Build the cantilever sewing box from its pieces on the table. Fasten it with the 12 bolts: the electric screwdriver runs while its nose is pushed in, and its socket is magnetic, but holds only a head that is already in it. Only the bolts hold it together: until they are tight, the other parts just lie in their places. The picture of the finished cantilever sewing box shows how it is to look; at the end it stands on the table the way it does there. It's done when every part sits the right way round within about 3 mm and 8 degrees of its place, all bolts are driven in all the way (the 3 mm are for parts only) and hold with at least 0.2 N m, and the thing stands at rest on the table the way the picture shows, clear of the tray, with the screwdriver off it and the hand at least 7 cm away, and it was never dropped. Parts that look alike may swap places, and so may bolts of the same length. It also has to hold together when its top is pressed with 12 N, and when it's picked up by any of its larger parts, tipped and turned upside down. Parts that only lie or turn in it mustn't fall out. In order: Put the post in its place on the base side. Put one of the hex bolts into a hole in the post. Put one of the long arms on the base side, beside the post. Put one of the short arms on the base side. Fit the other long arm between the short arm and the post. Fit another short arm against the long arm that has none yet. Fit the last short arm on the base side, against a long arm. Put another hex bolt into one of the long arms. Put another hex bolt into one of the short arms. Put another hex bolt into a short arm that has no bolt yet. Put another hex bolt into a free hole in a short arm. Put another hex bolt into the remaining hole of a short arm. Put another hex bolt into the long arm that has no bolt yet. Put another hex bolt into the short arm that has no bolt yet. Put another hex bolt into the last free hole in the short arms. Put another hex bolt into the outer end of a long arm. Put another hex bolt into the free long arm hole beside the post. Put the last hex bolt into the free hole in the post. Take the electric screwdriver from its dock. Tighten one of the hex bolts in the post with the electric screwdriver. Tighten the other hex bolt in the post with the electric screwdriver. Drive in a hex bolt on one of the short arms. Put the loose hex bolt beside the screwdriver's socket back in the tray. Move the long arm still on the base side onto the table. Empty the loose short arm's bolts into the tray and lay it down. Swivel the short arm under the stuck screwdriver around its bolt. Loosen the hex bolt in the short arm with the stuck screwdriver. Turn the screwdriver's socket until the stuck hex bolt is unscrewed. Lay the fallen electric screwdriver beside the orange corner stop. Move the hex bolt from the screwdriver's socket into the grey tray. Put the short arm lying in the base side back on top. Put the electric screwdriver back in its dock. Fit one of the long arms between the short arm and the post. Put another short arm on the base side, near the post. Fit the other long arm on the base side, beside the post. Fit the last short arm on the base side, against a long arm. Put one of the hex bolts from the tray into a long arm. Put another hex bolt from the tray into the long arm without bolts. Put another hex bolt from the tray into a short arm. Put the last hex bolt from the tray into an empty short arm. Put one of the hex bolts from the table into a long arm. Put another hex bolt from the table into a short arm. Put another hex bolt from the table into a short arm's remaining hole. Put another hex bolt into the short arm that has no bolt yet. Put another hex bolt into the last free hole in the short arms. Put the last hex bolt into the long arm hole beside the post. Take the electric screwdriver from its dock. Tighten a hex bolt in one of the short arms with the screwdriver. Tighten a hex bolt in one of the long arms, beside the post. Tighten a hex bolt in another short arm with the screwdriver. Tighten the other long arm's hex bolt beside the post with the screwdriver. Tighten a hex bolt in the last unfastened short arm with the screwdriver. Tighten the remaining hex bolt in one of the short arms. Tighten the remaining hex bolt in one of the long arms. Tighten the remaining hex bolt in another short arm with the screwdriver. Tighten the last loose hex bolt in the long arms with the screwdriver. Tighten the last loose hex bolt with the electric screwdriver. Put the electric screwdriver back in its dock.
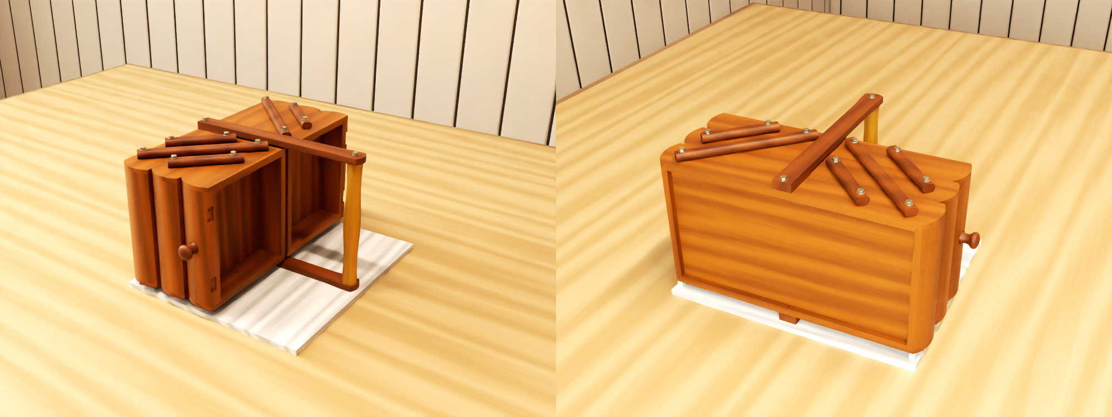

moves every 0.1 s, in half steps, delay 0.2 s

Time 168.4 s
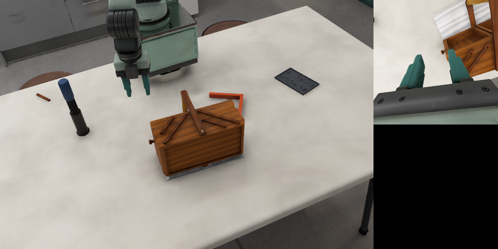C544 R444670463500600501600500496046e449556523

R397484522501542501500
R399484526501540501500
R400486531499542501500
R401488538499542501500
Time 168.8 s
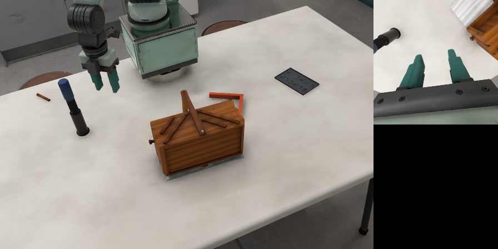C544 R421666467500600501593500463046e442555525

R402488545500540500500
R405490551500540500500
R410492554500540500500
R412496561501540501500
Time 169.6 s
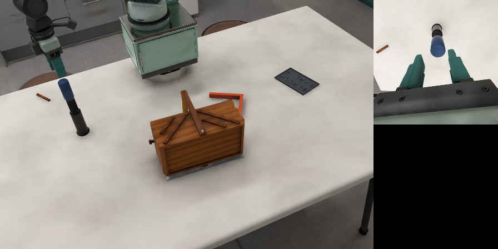C544 R380663488500600500554500416046e429555530

R437552567500538500500
R445562568501538501500
R452566566501538501500
R455568566500540500500
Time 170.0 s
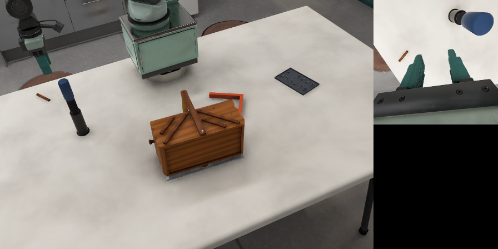C544 R365673503501600500526500403046e419560527

R458570567500540500500
R460572568501542501500
R460574565501542501500
R454574556499542501500
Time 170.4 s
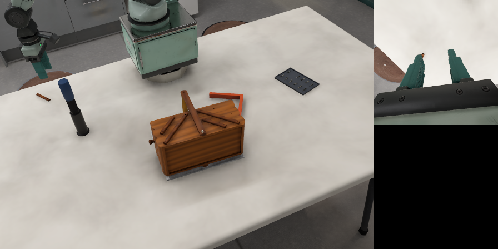C544 R356688518501600500496500400046e405568526

R443574550499542501500
R438568545500540500500
R435564539500538500500
R439558532500532503500
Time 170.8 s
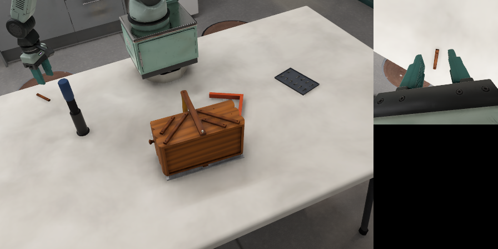C544 R344704530501600500464500407046e390581526

R450548525500526503500
R467538517500518500500
R484530509500508500500
R494518503
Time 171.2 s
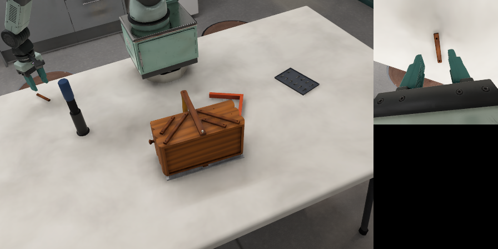C544 R332716537500600500444500417046e380594527

hold
hold
hold
R500500500500502500500
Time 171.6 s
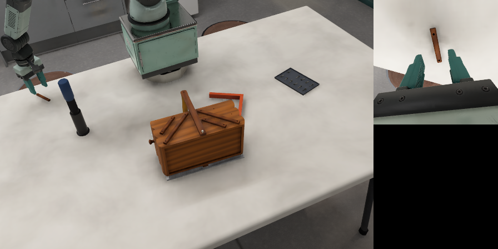C544 R331720537500600500442500418046e379595528

hold
R500500500500500500500
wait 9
R500500500503500503500
R499504501508500512500
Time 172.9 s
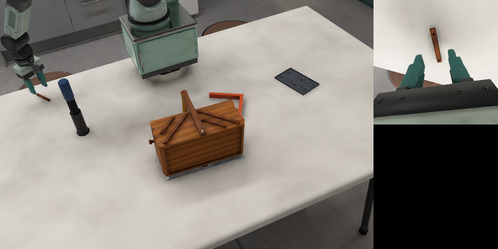C544 R331720537500600500442500419046e379595528

R497508500516498523479
R496512501524498535500
R496512501530498541500
R496512501528500539500
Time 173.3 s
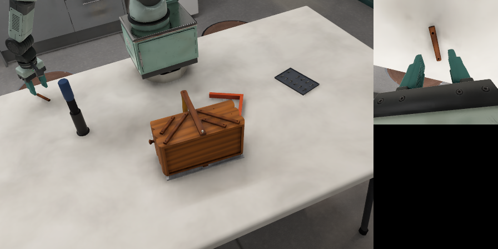C544 R330721537484598511443500418041e384596520

R497514500523500533500
R499520499516498523500
R497522500509498513500
R500520500
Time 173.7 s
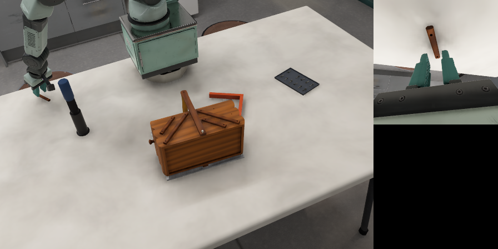C544 R330724538461588527443500418025e392603506

R500516500
R499510499
R500506500
hold
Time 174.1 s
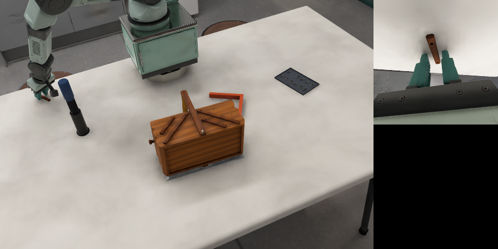C544 R330728538459587528444500417025e392607505

hold
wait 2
R500500500500500500494
hold
hold
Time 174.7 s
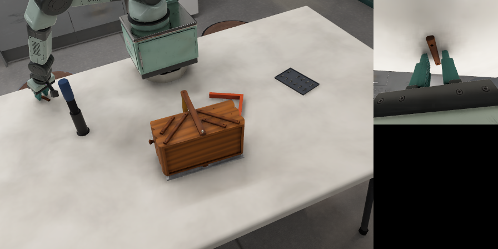C544 R330728538459587528444500417025e392607505

hold
R500500500500500500497
hold
R499500499500500500497
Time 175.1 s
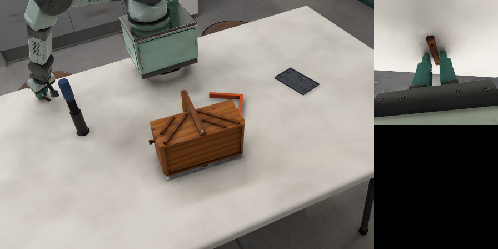C544 R330728538459587528444500417016e392607505

hold
hold
R501500501500500500487
hold
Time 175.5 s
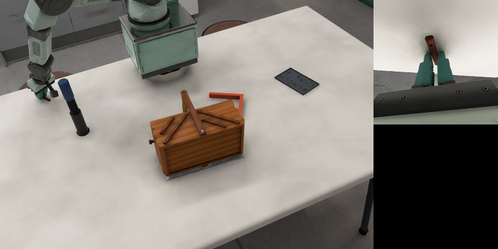C544 R330728537459587528443500417013e392607505

R500500500
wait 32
R500490500
R501472499
R508454482493498496500
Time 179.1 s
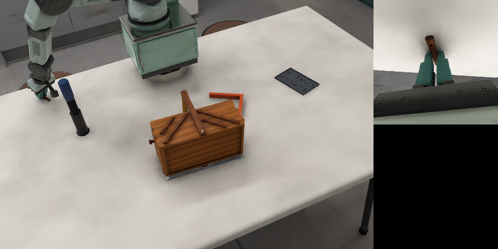C544 R330728538459587528443500418011e392606505

R517440454483496488500
R525434433477496481500
R531436422474494478500
R537436416472492476500
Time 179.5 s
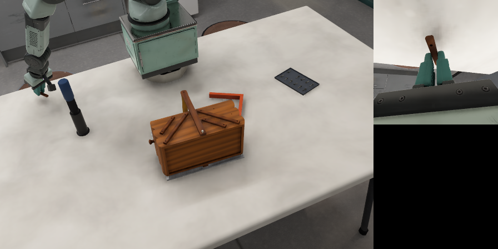C544 R332717531464591520445496417011e396592509

R540438419474490475500
R542436419477490475500
R544436421477492475500
R548436422478492474500
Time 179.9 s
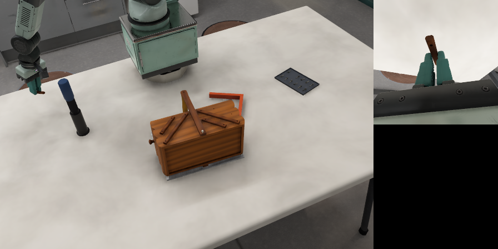C544 R341703513480598500449490415011e402579516

R551436425480490472500
R552434427483490473500
R555434430483490473500
R560432430484488471500
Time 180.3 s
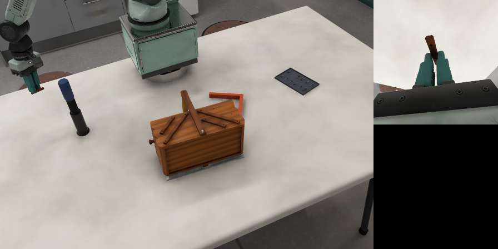C544 R351689497500599484453486413011e407571520

R563434433487488471500
R569444436487490471500
R576452435488488470500
R583464433490488469500
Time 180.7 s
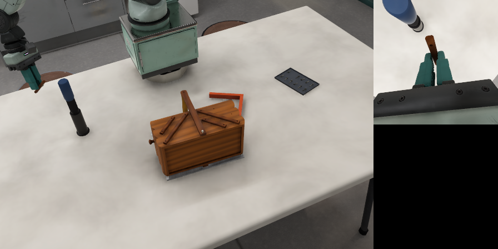C544 R365674482522594475457486411011e411567522

R590480435490486469500
R593494441493486469500
R598500444494488470500
R595504449495488472500
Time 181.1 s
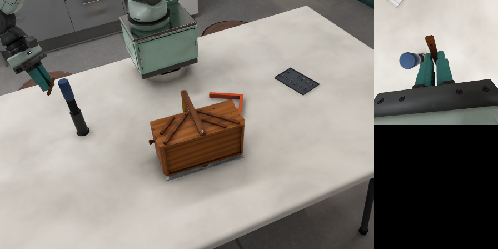C544 R384668468546584471463488408011e412569519

R598506452497488473500
R602504457498488474500
R602504462502488476500
R600504467504488477500
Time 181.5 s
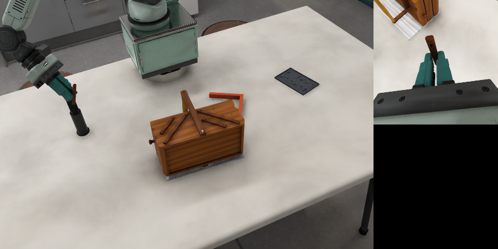C544 R406668457565572475470493405011e413573513

R604504471502488479500
R604502477502488482500
R604502482503490483500
R608504487503490486500
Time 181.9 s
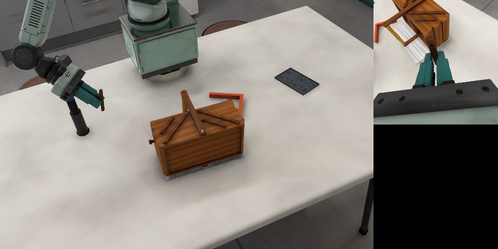C544 R429669450578560483479500402011e417576507

R606504491505490487500
R606504496503490489500
R608506501502490490500
R604506506502492493500
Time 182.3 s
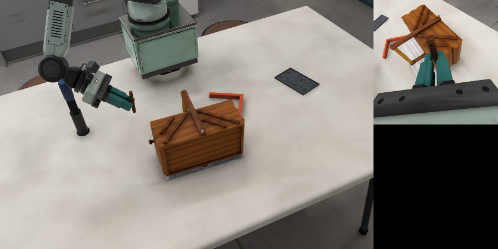C544 R452670448585552491487505401011e424578503

R603504511503492494500
R604504515502492496500
R604506520499492499500
R600508525497492500500
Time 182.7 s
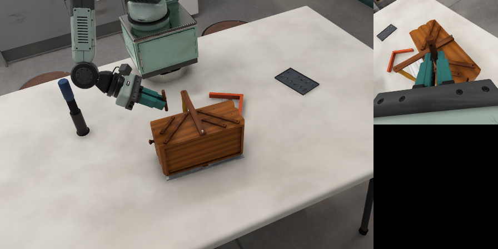C544 R476671450588548498494507400011e432578500

R598510529497492500500
R597516533496492501500
R588522536494492503500
R572528534493494501500
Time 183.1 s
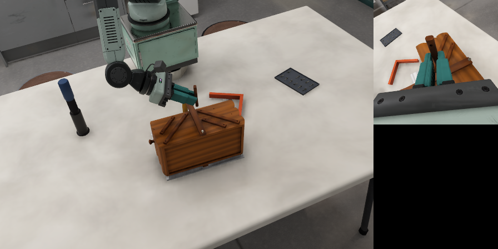C544 R498673456588548503500505400011e441577499

R556534527493496501500
R531534515
R514528506499498501500
R501518501
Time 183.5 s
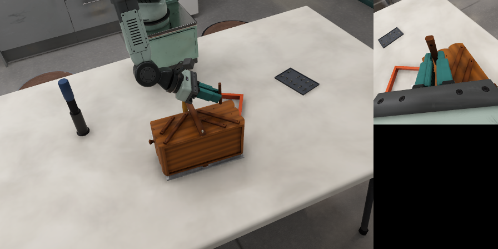C544 R513680463587549504504501400011e446580496

R500508500
hold
R500500500
hold
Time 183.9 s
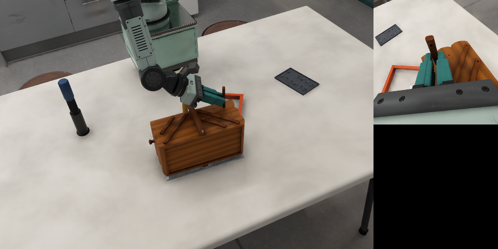C544 R513683463587549504505500400011e446582495

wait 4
R500504500
R500508500
R500508500
R500506500
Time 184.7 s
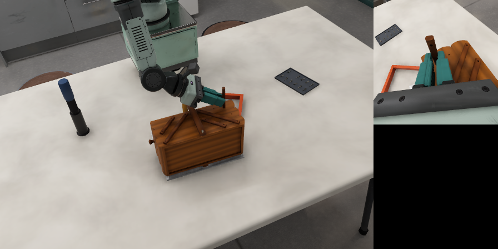C544 R513684463587549504505500400011e446583494

hold
R500502500
R500504500
hold
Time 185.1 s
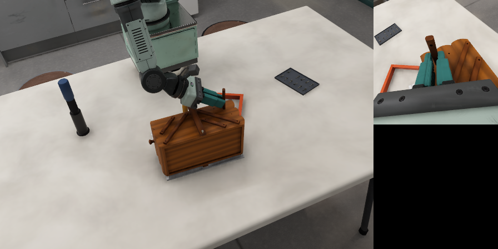C544 R513685463587549504505500400011e446583494

R500500500
hold
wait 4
R500500500500500500514
hold
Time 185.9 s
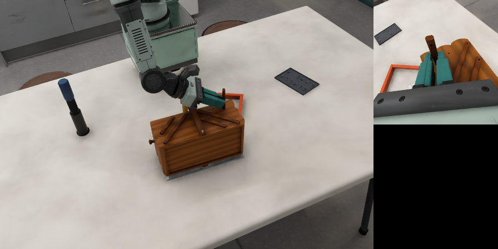C544 R513685463587549504505500400011e446583494

hold
hold
R500500500500500506500
R500500500499500517500
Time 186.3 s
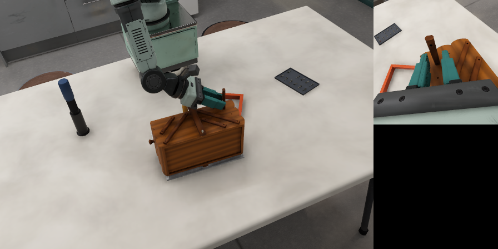C544 R513685463587549504505500400025e446583494

R503502500500500535500
R504502502498500554500
R503500500496500564500
R503498500498500568500
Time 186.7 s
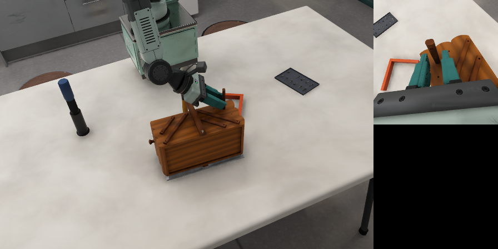C544 R514686463572569504505501400025e456575500

R503498500498500571500
R503498500496500572500e621490562
R501498499498500573500e618510556
R501498499496500575500
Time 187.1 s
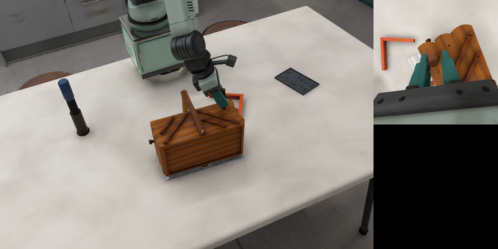C544 R514685463529596502505501400025e481569515

R501498499496500578500
R501496499496500578500
R501496501497500576500
R500496500498500571500
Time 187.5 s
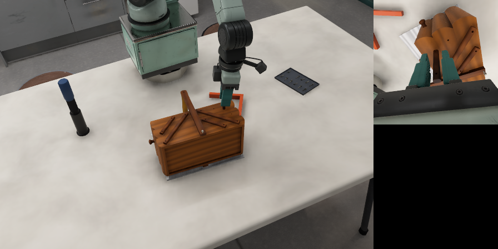C544 R515684463473596499505500400025e509580526

R500498500498500565500
R501500501498500557500
R500500503498500545500
R499500501499500531500
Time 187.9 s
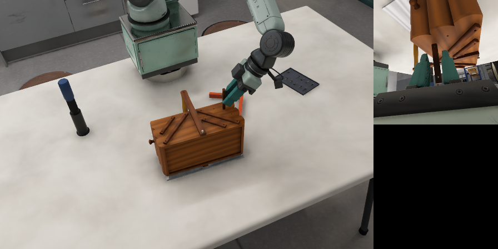C544 R516683463432574497505500400025e525600529

R500500500501500518494
R500500500500500508500
hold
hold
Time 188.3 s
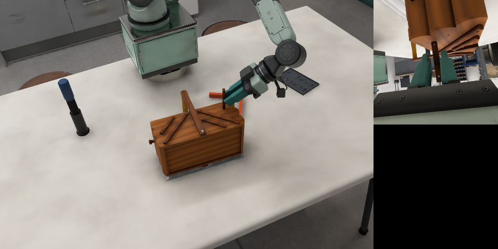C544 R516683463422562496505500400019e528608529

R499500501500500500497
hold
R500500500500500500497
hold
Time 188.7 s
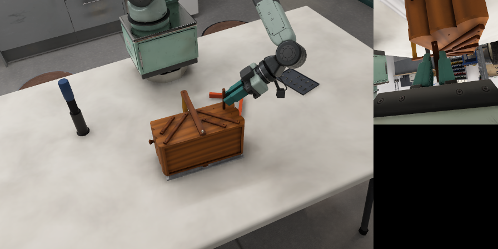C544 R515683463422562496505500400016e528608529

R500500500500500500487
hold
hold
hold
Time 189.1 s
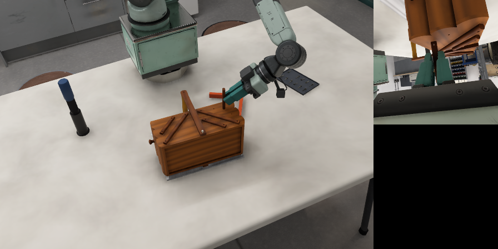C544 R515683463422562496505500400011e528608529

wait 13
R500496500
R500482500
R497464500496504496500
R492452497484512480500
R487452495473518465500
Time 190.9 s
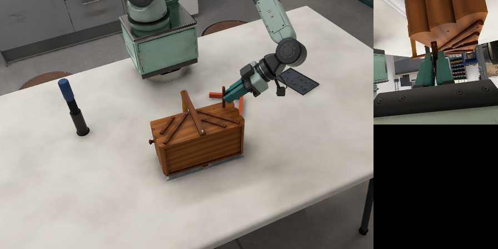C544 R515679463422563496504498400011e528605530

R489466494471518451500
R492486494472514441500
R493498493475510435500
R497504494481508436500
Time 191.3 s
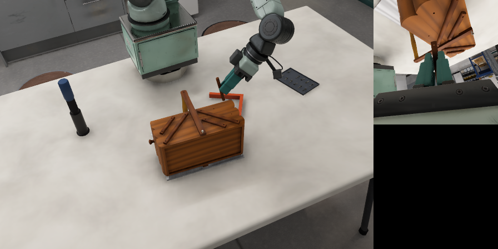C544 R513672462448585490487480403011e519584536

R500508494487506433500
R503514494490504433500
R503516494489506436500
R504518496491506440500
